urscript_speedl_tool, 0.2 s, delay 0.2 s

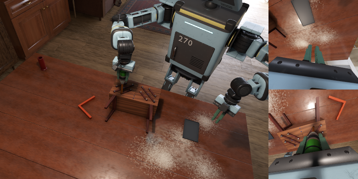R 5 734 779, -1 100 1, -96 -1 29, 37. L 493 767 551, -25 94 -24, 68 -1 -74, 12. Base. Camera 1019, 7 73 69, 100 -9 0

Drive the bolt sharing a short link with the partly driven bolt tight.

speedl(in_tool([0.000, 0.000, 0.000, 0.00, 0.00, 0.00]), a=5) # right
rq_move(255) # right
speedl(in_tool([0.000, 0.000, 0.000, 0.00, 0.00, 0.00]), a=5) # left
rq_move(227) # left
set_base([0.000, 0.000, 0.00])
